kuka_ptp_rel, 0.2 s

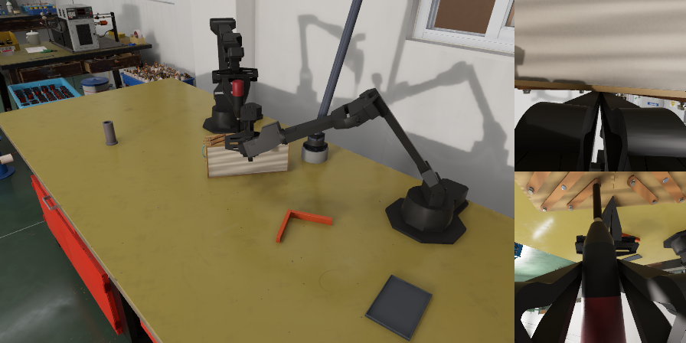R joints 58 -16 112 1 37 -1, 281 -110 260, 37 62 -69, -85 52 1, 36. L joints 50 40 74 77 72 -109, 271 -75 135, -58 -75 -31, 79 -61 -1, 0. Camera 1002 781 664, -58 -64 -50, -74 67 1

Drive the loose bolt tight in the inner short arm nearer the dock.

R: GRIP(25.8)
